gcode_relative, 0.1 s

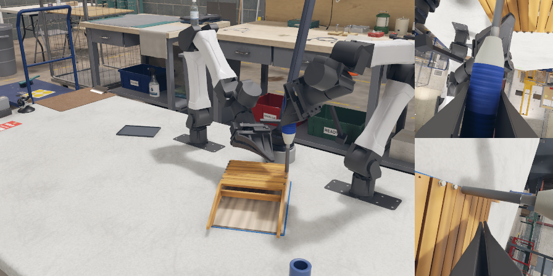R 206 92 106, 53 68 -51, 17 50 85, 3. L 189 129 218, -4 -88 -48, 100 -3 -3, 37. Camera 1151 657 618, -71 -59 -38, -64 77 -2

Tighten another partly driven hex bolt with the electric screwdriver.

T2 G91 G1 X-1.7 Y0.4 Z2.7 A-0.3 B-0.9 C0.0 S27.1
